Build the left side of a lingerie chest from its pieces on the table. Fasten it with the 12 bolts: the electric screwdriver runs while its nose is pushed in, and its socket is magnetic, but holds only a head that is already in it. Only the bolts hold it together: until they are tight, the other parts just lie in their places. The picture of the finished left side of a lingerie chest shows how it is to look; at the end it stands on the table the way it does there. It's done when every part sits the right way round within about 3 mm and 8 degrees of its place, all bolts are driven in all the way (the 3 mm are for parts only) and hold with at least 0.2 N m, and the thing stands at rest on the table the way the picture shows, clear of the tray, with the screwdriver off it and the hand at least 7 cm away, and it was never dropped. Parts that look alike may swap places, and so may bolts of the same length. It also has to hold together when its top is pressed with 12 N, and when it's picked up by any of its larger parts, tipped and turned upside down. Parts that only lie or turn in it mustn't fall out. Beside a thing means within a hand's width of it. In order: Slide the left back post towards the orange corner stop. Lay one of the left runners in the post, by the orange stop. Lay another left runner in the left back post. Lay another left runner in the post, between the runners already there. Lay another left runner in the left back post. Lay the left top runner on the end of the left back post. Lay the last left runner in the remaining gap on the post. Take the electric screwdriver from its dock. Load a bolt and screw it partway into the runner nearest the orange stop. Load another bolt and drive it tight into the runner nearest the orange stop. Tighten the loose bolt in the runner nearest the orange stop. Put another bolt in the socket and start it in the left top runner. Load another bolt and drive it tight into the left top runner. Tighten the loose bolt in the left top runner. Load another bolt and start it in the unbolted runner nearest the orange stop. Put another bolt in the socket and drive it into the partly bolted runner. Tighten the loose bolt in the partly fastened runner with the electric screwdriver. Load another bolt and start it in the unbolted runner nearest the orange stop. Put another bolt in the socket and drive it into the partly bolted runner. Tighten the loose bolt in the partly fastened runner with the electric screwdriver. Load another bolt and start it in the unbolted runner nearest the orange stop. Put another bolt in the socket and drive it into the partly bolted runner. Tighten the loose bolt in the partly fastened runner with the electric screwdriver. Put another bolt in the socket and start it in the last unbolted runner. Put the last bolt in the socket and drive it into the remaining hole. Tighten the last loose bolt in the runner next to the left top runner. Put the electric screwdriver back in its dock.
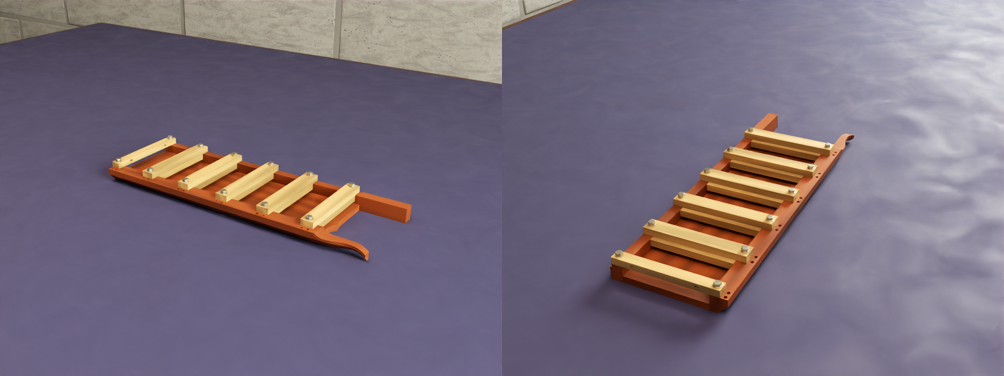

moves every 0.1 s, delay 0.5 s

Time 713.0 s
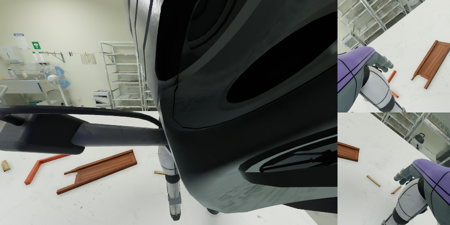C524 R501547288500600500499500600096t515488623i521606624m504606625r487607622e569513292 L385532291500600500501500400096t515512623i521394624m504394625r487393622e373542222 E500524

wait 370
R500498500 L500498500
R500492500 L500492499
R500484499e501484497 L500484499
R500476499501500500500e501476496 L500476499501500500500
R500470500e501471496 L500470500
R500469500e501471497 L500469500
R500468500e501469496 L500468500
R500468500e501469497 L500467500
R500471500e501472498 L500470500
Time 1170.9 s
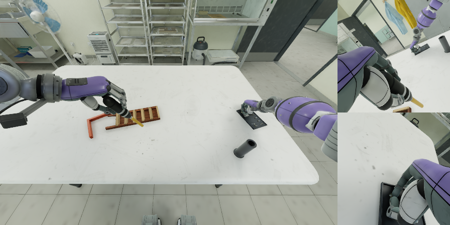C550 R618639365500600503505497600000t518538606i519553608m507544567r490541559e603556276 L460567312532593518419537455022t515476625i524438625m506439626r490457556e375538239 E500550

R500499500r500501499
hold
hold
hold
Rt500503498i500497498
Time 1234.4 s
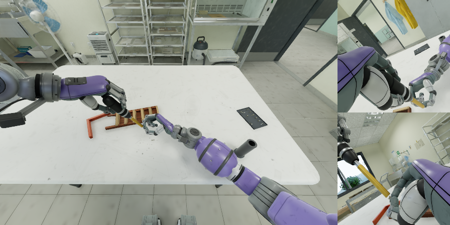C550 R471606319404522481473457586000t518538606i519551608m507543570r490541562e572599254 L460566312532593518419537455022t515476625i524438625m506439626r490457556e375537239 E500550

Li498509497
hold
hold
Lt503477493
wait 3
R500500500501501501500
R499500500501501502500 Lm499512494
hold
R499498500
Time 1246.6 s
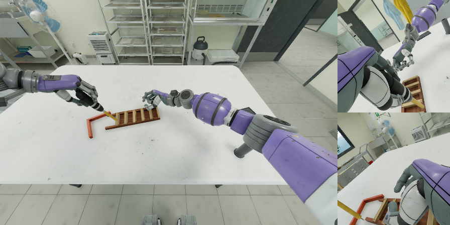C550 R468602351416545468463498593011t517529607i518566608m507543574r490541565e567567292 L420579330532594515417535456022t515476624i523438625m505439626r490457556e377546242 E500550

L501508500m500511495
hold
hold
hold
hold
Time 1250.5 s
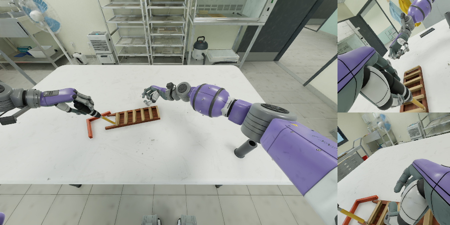C550 R468603354419549469464500593011t517529607i518566608m507543574r490541565e566566293 L414593330536591519420541457022t515475625i523438625m506439626r490457556e378552241 E500550

Lt501478494
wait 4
L499499501
hold
L498500501
hold
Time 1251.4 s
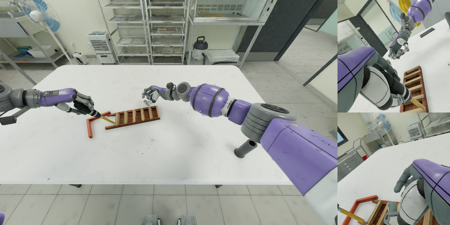C550 R468603354419549469464500593011t517529607i518566608m507543574r490541565e566566293 L414593330536591519420541457022t515475625i523438625m506439626r490457556e378552241 E500550

L499500500
L499500500
L500502500
L500503500
hold
hold
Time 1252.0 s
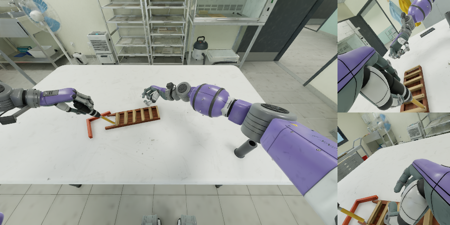C550 R468603354419549469464500593011t517529607i518566608m507543574r490541565e566566293 L413594331536591519420541457022t515475625i523438625m506439626r490457556e379553241 E500550

hold
hold
hold
hold
Lt501477493
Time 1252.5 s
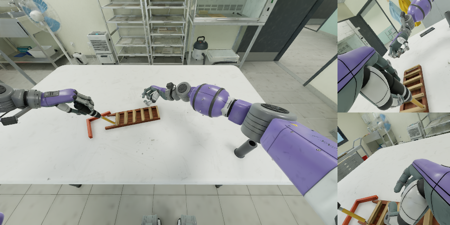C550 R468603354419549469464500593011t517529607i518566608m507543574r490541565e566566293 L413595331536591519420541457022t515476625i523438625m506439626r490457556e379553241 E500550

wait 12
Lt502477494
hold
hold
hold
hold
hold
hold
Lt503477493
hold
hold
hold
hold
hold
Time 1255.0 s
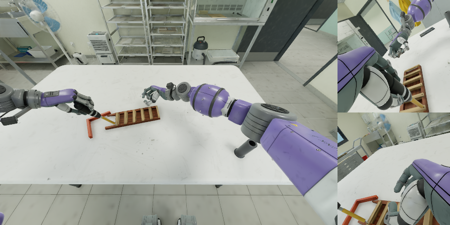C550 R468603354419549469464500593011t517529607i518566608m507543574r490541565e566566293 L413595331536591519420541457022t514475625i523438625m506439626r490457556e379553241 E500550

hold
Lt501478493
hold
hold
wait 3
L500498500
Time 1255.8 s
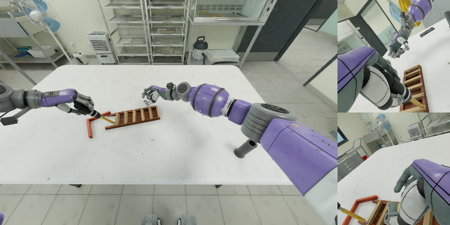C550 R468603354419549469464500593011t517529607i518566608m507543574r490541565e566566293 L413595331536591519420541457022t515475625i523438625m506439626r490457556e379553241 E500550

L501497500
hold
L500498500
hold
hold
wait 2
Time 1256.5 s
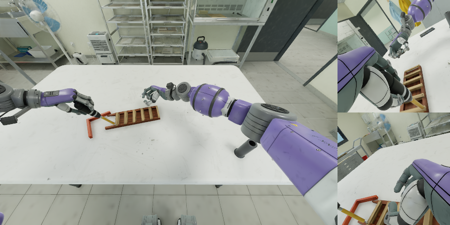C550 R468603354419549469464500593011t517529607i518566608m507543574r490541565e566566293 L413594331536591519420541457022t515475624i523438625m506439626r490457556e379553241 E500550

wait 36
L501499499
hold
L501500500
L500502501
L500502500
L500501500
hold
hold
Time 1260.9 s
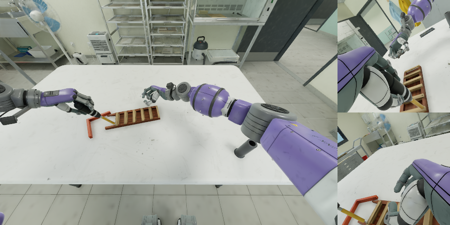C550 R468603354419549469464500593011t517529607i518566608m507543574r490541565e566566293 L414594330536591519420541457022t515475624i523438625m506439626r490457556e379553241 E500550

hold
hold
hold
L501499499
hold
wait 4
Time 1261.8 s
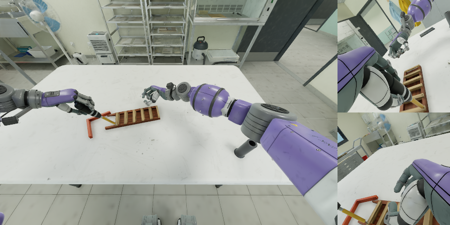C550 R467601355419549468464500593011t517529607i518566608m507543574r490541565e566564294 L413592331536591520420541456022t515475624i523438625m506439626r490457556e379551242 E500550

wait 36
L500499500
L500497500
hold
L499497500
hold
hold
hold
hold
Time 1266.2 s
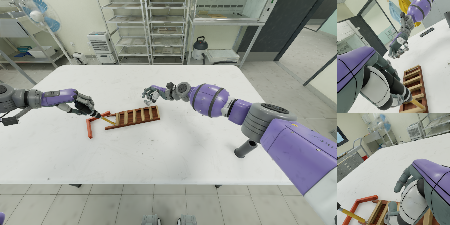C550 R468603354419549469464500593011t517529607i518566608m507543574r490541565e566566293 L414594330536591519420541457022t515475624i523438625m506439626r490457556e379553241 E500550

hold
hold
hold
hold
hold
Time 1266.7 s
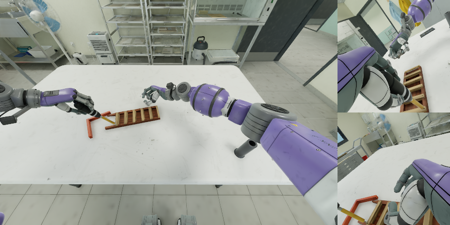C550 R468603354419549469464500593011t517529607i518566608m507543574r490541565e566566293 L414594331536591519420541457022t515475624i523438625m506439626r490457556e379553241 E500550

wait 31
L500500500
L500502500
L500503499
L500502499
hold
L500500500
hold
hold
hold
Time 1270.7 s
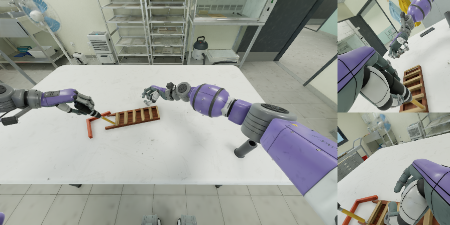C550 R468603354419549469464500593011t517529607i518566608m507543574r490541565e566566293 L414595330536591519420541457022t515475624i523438625m506439626r490457556e379553241 E500550

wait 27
Lt502478494
hold
hold
hold
hold
hold
hold
hold
hold
L505498502498500503500
L512495506496500507500
L517494510494500511500m500510496
L519494512493500512500
L519495511493500512500
L518497511494499512500
L518498510494500512500
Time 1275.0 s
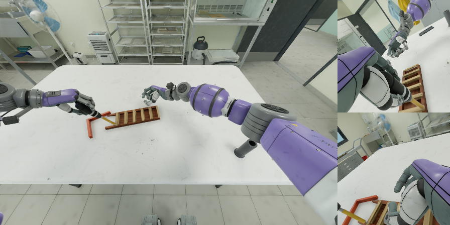C550 R467601355419549468464500593011t517529607i518566608m507543574r490541565e566564294 L415592332532593517418536455022t515476624i523438625m506439625r490457556e379551243 E500550

L519498510494500512500
L515498508495500509500m500511495e509498520
hold
hold
hold
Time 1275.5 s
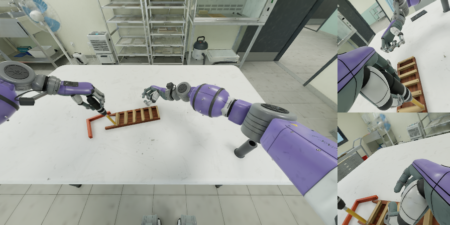C550 R468603354419549469464500593011t517529607i518566608m507543574r490541565e566566293 L424593336511599505413512453022t515475624i523438625m506439626r490457556e383554253 E500550

L500499500
hold
hold
hold
L500499500
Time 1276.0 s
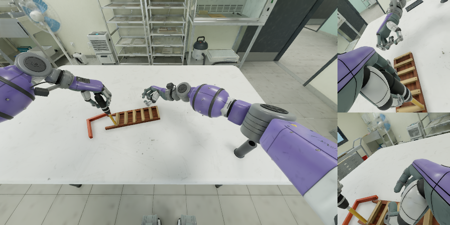C550 R467601355419549468464500593011t517529607i518566608m507543574r490541565e565564294 L427591339503600501412503452022t515475624i523438625m506439626r490457556e385552259 E500550

hold
hold
hold
hold
hold
Lt503478494
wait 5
Lt501478493
hold
hold
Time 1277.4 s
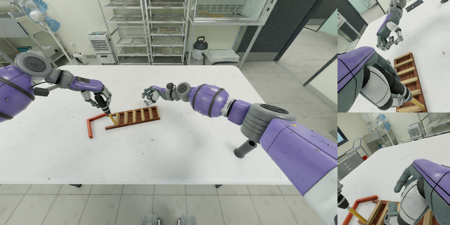C550 R467601355419549468464500593011t517529607i518566608m507543574r490541565e565564294 L427591339503600501412503452022t516476625i523438625m506439626r490457556e385552259 E500550

Lt501478494
hold
hold
hold
hold
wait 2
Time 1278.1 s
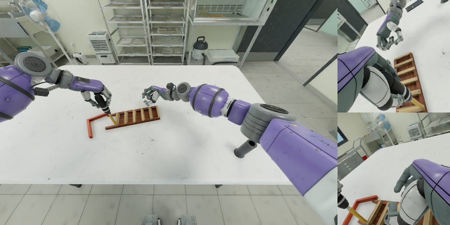C550 R467601355419549468464500593011t517529607i518566608m507543574r490541565e565564294 L427591339503600501412503452022t516475624i523438625m506439626r490457556e385552259 E500550

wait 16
L500498501
hold
L500499500
L501502500
L501503500
hold
hold
hold
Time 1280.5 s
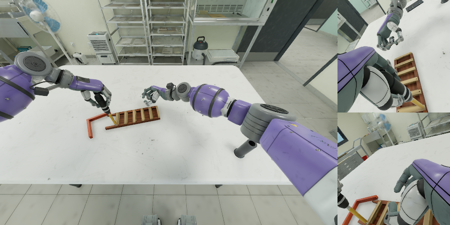C550 R467601355419549468464500593011t517529607i518566608m507543574r490541565e565564294 L427590339503600501412503452022t515476625i523438625m506439626r490457556e385552259 E500550

hold
hold
hold
Lt500478493
hold
Lt501478494
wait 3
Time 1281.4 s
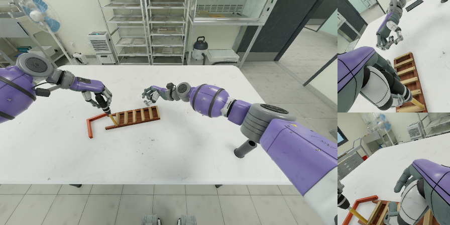C550 R467601355419549468464500593011t517529607i518566608m507543574r490541565e565564294 L427591339503600501412503452022t515476624i523438625m506439626r490457556e385552260 E500550

hold
hold
hold
hold
Lt502478494
hold
hold
hold
Lt503478494
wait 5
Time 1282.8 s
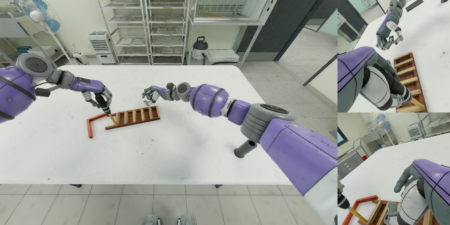C550 R467601355419549468464500593011t517529607i518566608m507543574r490541565e565564294 L427591339503600501412503452022t515476624i523438625m506439626r490457556e385552259 E500550

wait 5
Lt501478494
hold
Li499510497
Lm499511495
Lt502478494
hold
hold
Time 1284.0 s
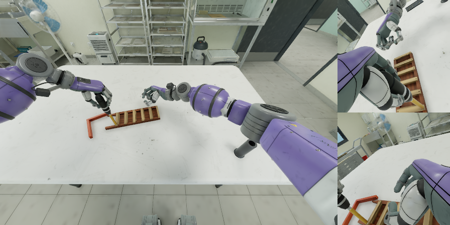C550 R467601355419549468464500593011t517529607i518566608m507543574r490541565e565564294 L427591339503600501412503452022t515476624i523438625m506439626r490457556e385552259 E500550

hold
hold
hold
hold
L500500500
hold
L500501500
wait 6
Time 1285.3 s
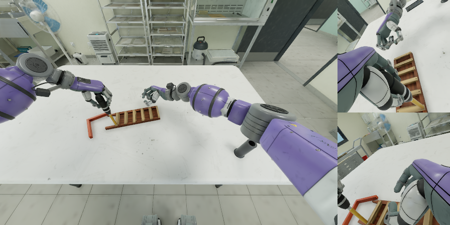C550 R467601355419549468464500593011t517529607i518566608m507543574r490541565e565564294 L427591339503600501412503452022t515475624i524438625m506439625r490457556e385552260 E500550

Li498510496
hold
hold
hold
hold
hold
hold
hold
Lt503478494
hold
hold
Lt502478494
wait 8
Lt501478494
hold
hold
hold
hold
hold
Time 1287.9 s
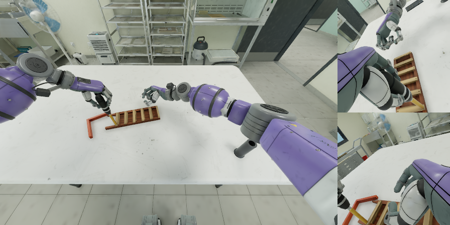C550 R467601355419549468464500593011t517529607i518566608m507543574r490541565e565564294 L427591339503600501412503452022t516475624i524438625m506439625r490457556e385552260 E500550

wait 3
L500502500
L500504500
L500505500
L500505500
L500505500
L500505500
L500505500m500510496
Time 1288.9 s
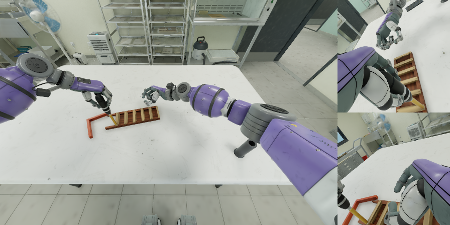C550 R467601355419549468464500593011t517529607i518566608m507543574r490541565e565564294 L427592339503600501412503452022t515475624i524438625m506439625r490457556e385552260 E500550

Lt502478494
hold
hold
hold
hold
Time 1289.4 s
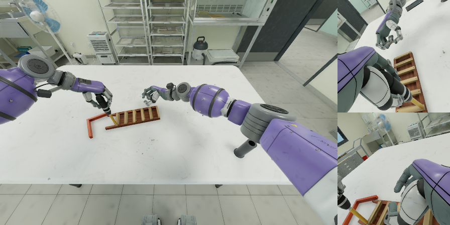C550 R467601355419549468464500593011t517529607i518566608m507543574r490541565e565564294 L427592340503600501412503452022t515475624i524438625m506439625r490457556e385553260 E500550

hold
hold
hold
hold
hold
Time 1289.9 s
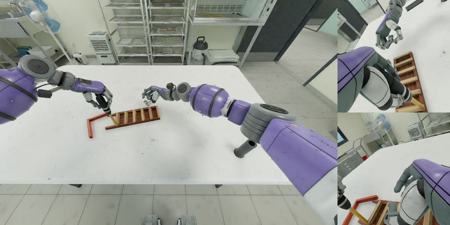C550 R467601355419549468464500593011t517529607i518566608m507543574r490541565e565564294 L427593340503600501412503452022t515475624i524438625m506439625r490457556e385553260 E500550

hold
hold
hold
hold
hold
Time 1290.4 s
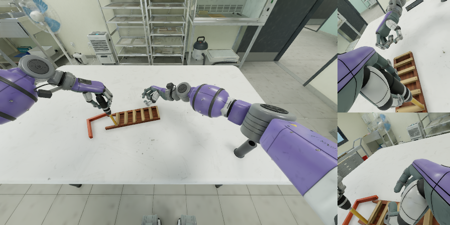C550 R467601355419549468464500593011t517529607i518566608m507543574r490541565e565564294 L427593340503600501412503452022t515475624i524438625m506439625r490457556e385553260 E500550

L500501499
L500498499
hold
hold
hold
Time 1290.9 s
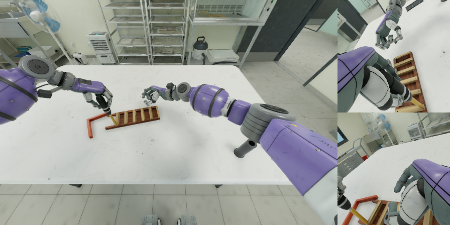C550 R467601355419549468464500593011t517529607i518566608m507543574r490541565e565564294 L427593340503600501412503452022t515475624i524438625m506439625r490457556e385553260 E500550

hold
hold
Lm500511495
hold
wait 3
Lt503478494
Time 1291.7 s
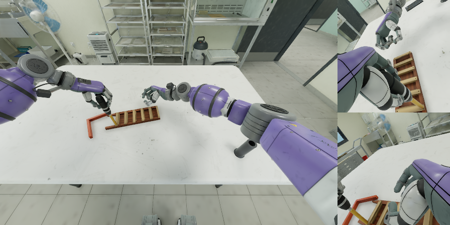C550 R467601355419549468464500593011t517529607i518566608m507543574r490541565e565564294 L427592339503600501412503452022t515475624i524438625m506439626r490457556e385552259 E500550

hold
hold
hold
hold
Lt501478494
hold
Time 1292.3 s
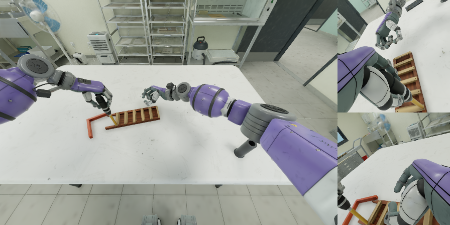C550 R467601355419549468464500593011t517529607i518566608m507543574r490541565e565564294 L427592339503600501412503452022t516476624i524438625m507439625r490457556e385552259 E500550

hold
hold
hold
hold
hold
hold
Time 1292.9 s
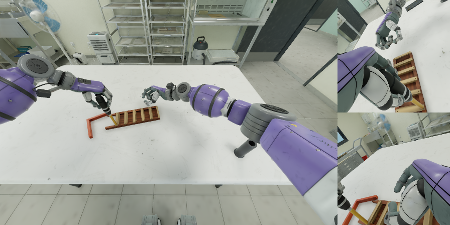C550 R467601355419549468464500593011t517529607i518566608m507543574r490541565e565564294 L427592339503600501412503452022t516476624i524438625m507439625r490457556e385552259 E500550

Li498510497
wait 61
Lt501478494
hold
hold
hold
hold
hold
hold
hold
hold
hold
hold
hold
hold
hold
hold
hold
hold
hold
hold
hold
hold
hold
hold
hold
hold
hold
hold
hold
hold
hold
hold
hold
hold
hold
hold
hold
hold
hold
hold
hold
hold
hold
hold
hold
hold
hold
hold
Lm499510496
hold
hold
hold
hold
hold
hold
hold
hold
hold
hold
hold
hold
hold
hold
hold
hold
hold
hold
hold
hold
hold
hold
hold
hold
hold
Rt500501500i500499500
R501502496500498498500t500502500 L508501502499500505500
R504506490500495496500t500502499i500498499m500500499r500500499 L519502504497500513500
R507509484500492493500m500500498r500500498 L528504506495500518500
R510510480500490490500m500500497 L530506507495500520500
R512509477502488487500r500500498e512480505 L528508507495500520500
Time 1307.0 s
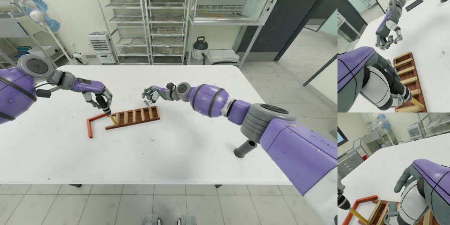C550 R467601355419549468464500593011t517529607i518566608m507543574r490541565e565564294 L427592339503600501412503452022t515475624i524438625m506439626r490457556e385552259 E500550

R512508474503488486500m500500498 L528511507495500520500
R513507473505488485500 L522508506497500515500
R512507473506489485500t500501500i500499500 L511503503499500507500
R510507473508490485500 L501497500500500502500
R507508472509492485500 L499493500m500511495
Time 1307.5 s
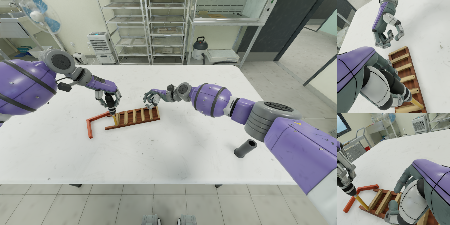C550 R470605347429558459453505588008t517531606i518564607m507544572r490541564e569560295 L437593342478597494415478452022t515475624i524438625m506439626r490457556e394553273 E500550

R505509475511495486500e498460509 L500491501
R505511478512497486500 L500490501
R504512479512498486500e488468508 L500488502
R502513480512500487500 L500485504
R500515483513503488500 L502486507
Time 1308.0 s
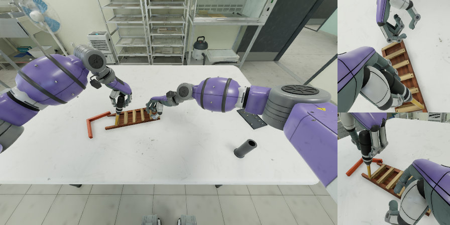C550 R478613332455578456439510579007t517531606i518563607m507543570r490541563e575549296 L444597342461592491420461454022t515475624i524437625m506439626r490457556e400555279 E500550

R498516487514505489500 L504491511
R498517489514506489500 L504496511
R498518491513507490500 L502499507
R498520493512508491500
R497520495510507492500
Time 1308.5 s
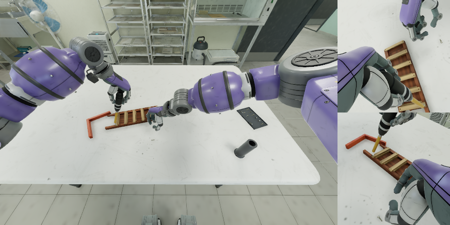C550 R480617322477594473439508579007t517532606i518563607m507543570r490541563e572536301 L443589344462592491420462453022t515475624i524438625m506439626r490457556e401551282 E500550

R497519497508506493500
R499517499505504496500
R500514499503502498500
hold
hold
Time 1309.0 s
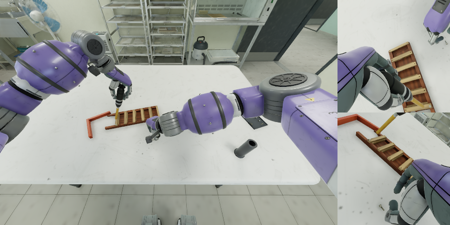C550 R481629318493600497450499586007t517532606i518563607m507543570r490541563e566551298 L445590347461592491420462454022t515475624i524438625m506439626r490457556e404552283 E500550

hold
hold
hold
hold
hold
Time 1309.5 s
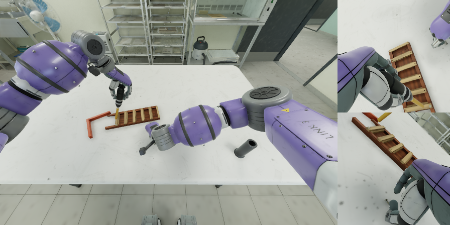C550 R480635317498600504454496589007t517532606i518563607m507543570r490541563e562556298 L445590347461592491420462454022t515475624i524438625m506439626r490457556e404552283 E500550

hold
hold
hold
hold
hold
hold
hold
hold
hold
hold
hold
hold
Lt502478494
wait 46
Lm499512495
hold
hold
hold
Lm500511495
hold
